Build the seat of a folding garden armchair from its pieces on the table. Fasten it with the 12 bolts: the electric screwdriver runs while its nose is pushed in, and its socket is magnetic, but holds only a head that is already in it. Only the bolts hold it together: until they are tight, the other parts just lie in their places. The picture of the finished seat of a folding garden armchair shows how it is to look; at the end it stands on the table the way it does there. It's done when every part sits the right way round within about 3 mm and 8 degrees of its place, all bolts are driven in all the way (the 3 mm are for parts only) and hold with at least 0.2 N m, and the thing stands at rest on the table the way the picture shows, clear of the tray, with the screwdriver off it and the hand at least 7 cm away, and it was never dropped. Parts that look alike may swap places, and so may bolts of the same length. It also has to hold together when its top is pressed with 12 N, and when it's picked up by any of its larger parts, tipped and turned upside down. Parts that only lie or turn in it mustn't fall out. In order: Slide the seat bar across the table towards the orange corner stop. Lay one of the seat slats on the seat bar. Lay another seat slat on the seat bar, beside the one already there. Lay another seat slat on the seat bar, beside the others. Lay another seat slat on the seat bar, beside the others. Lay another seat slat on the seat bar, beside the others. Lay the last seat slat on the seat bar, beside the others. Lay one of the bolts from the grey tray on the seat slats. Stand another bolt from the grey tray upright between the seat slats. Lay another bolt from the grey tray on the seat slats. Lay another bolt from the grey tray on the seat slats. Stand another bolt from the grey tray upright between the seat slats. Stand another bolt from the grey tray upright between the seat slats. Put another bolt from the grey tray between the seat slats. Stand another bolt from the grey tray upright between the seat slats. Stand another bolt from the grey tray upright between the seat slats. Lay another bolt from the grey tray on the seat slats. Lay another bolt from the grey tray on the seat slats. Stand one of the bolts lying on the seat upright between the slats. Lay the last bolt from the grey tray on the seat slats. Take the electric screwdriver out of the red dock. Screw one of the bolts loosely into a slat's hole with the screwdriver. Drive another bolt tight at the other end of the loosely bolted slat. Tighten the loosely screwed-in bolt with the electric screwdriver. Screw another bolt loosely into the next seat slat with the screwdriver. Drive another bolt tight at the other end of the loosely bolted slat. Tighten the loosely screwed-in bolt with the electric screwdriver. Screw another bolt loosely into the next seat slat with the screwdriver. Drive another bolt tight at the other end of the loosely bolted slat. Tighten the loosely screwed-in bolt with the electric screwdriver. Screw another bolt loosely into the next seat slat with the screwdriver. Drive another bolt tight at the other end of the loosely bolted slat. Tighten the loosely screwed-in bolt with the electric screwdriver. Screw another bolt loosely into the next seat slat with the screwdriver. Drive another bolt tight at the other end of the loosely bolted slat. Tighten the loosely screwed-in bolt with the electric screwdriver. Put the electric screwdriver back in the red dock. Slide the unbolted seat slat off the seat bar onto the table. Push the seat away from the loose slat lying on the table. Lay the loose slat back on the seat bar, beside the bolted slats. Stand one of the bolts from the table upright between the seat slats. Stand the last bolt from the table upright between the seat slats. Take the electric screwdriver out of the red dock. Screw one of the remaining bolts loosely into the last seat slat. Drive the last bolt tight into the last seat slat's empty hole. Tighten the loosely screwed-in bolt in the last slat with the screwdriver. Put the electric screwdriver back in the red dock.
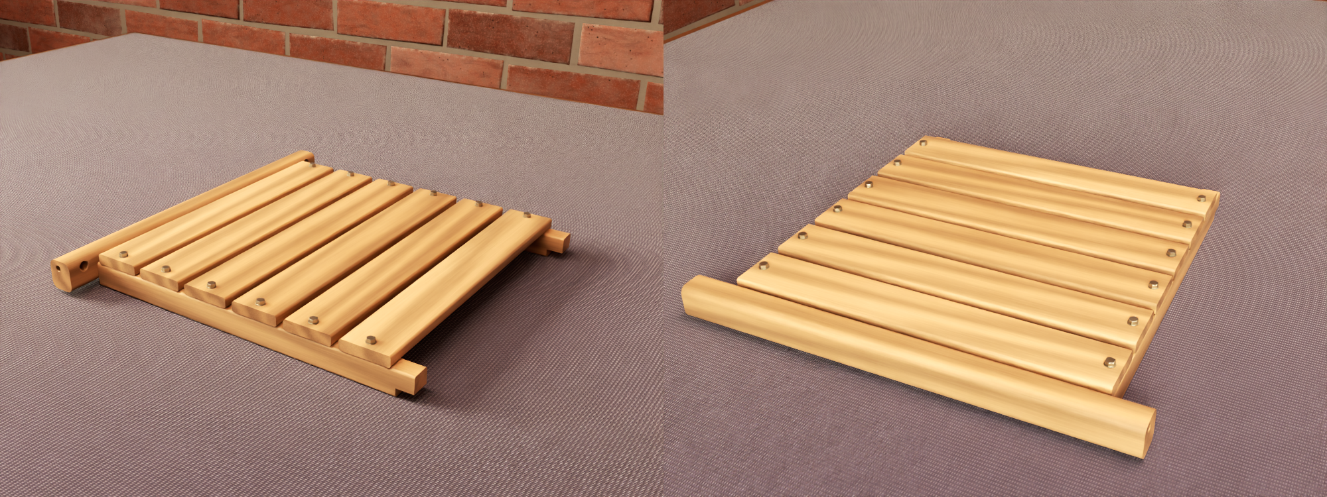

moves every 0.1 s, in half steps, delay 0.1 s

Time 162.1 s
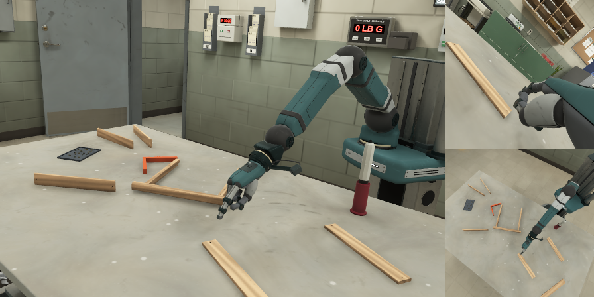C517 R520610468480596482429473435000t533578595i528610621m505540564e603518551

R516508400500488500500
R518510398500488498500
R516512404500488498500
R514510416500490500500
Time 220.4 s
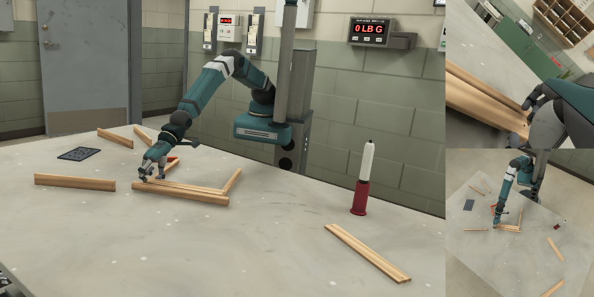C517 R456619538486597479447475419027t516518606i516576608m506544574e516530638

hold
R500500500
hold
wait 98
R500490504
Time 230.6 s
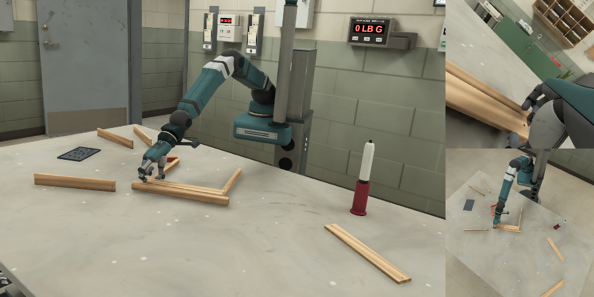C517 R455619538486597479447474419027t516518606i516576608m506544574e516530637

R502472512
R510450520
R520432526502500498500
R532424534504500496500
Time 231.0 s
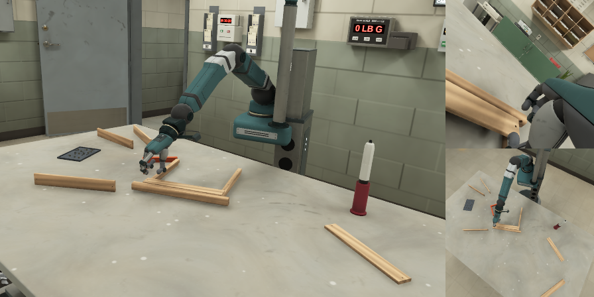C517 R457611542486597479447475419027t516518606i516576608m506544574e519522641

R546428544506498496500
R556434552508496496500
R562434556508496494500
R564434558508498494500
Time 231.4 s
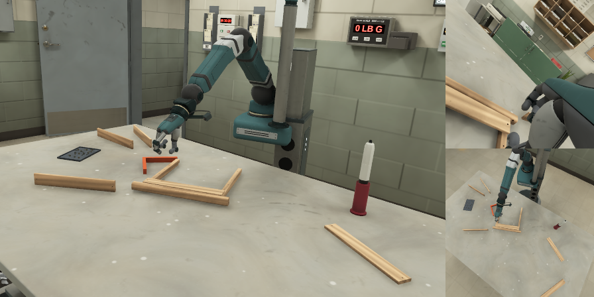C517 R466598551488598482448479418027t516518606i516576608m506544574e524510648

R562436560508496494500
R560438560510496494500
R556440560510496494500
R556440560508496494500
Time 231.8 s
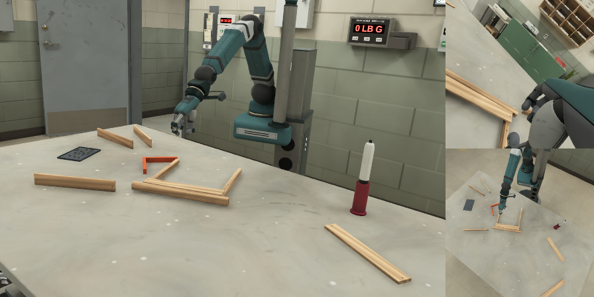C517 R480584565493599488449486415027t516518606i516576608m506544574e536494664

R556438560508496496500
R558438560508496494500
R560438558510496494500
R560436558510496494500
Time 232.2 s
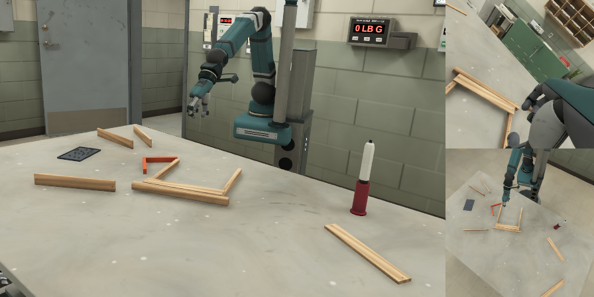C517 R492571578496600492451491413027t516518606i516576608m506544574e545486679

R560434562510494496500
R558436562508494496500
R554444558508496496500
R546454546508496496500
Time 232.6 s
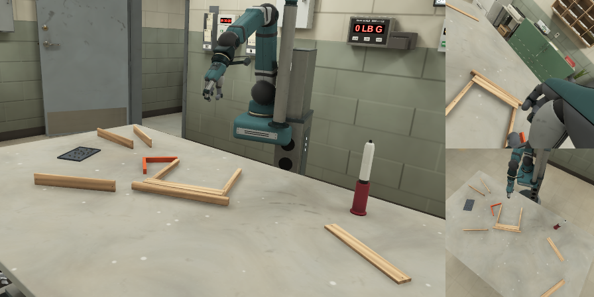C517 R504559590498600497454497412027t516518606i516576608m506544574e554483694

R536466532506496496500
R524478520
R512490510
R504498502502500498500
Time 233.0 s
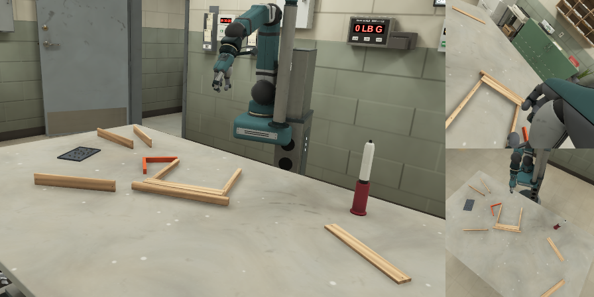C517 R509554596500600499455499411027t516518606i516576608m506544574e557482700

R502500498
hold
hold
B498500499
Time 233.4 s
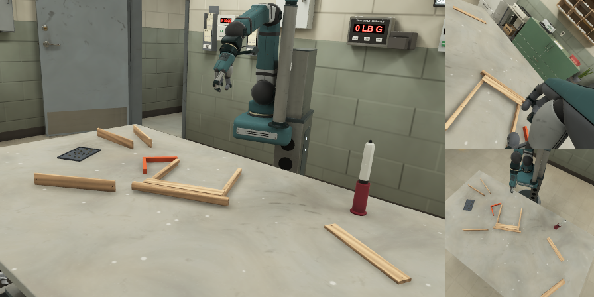C517 R509554595500600500455500411027t516518606i516576608m506544574e557482700

R496500502 B492500494
R492500506500502500500 B483500487
R486500512500504500500 B472501480
R482498516500506500500 B463501473
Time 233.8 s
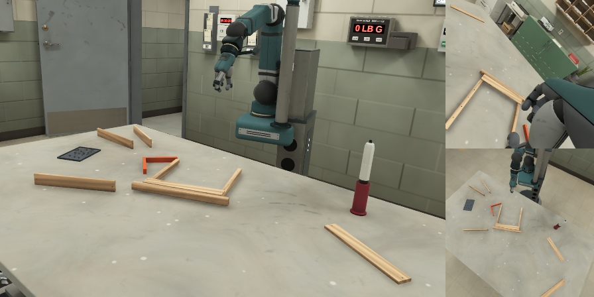C517 R510554596501600500452501412027t516518606i516576608m506544574e561482699

R480498516500506500500 B454501468
R482500516500506500500 B446502462
R484500516500506500500 B440502456
R484498518 B435503453
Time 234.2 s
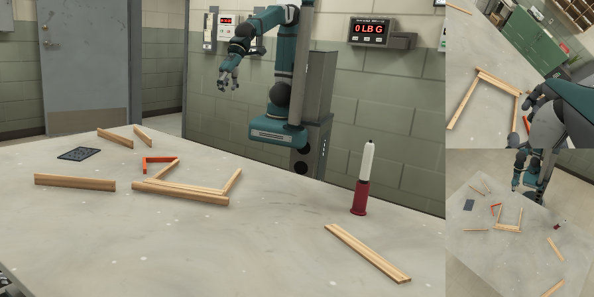C517 R516554598501600500438501422027t516518606i516576608m506544574e584482691

R486500516500504500500 B431503451
R490500512 B428503449
R492500508500502500500 B427503449
R494500506 B428504448
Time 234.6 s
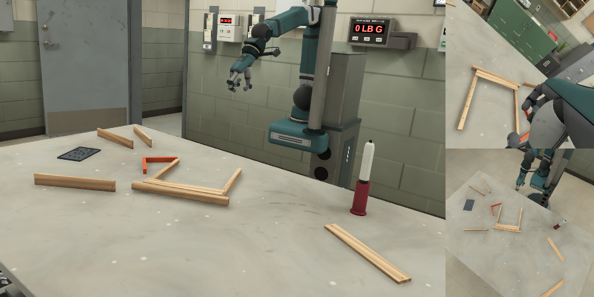C517 R527553598500600500426500433027t516518606i516576608m506544574e610482677

B431503450
R500500500 B434503454
R504500492500498500500 B438503457
R504500490 B445502460
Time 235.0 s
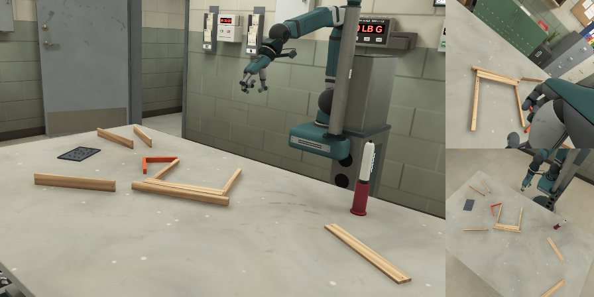C517 R538553594500600500418500443027t516518606i516576608m506544574e627482665

R502500488500496500500 B452502467
R506500484500496500500 B461501473
R508500480500494500500 B470501479
R508500478500494500500 B480501486
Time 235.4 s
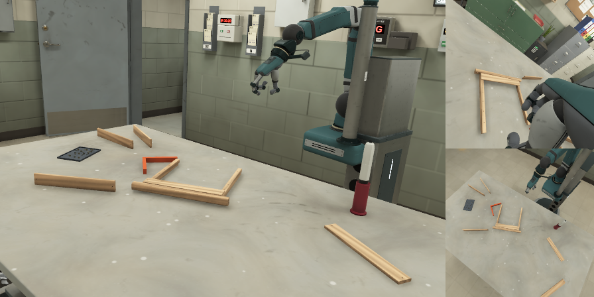C517 R547553587500600500414500448027t516518606i516576608m506544574e642482650

R508500476500494500500 B490501493
R512500476500494500500 B494501499
R512500478500494500500 B489501503
R512500480500496500500 B479500506
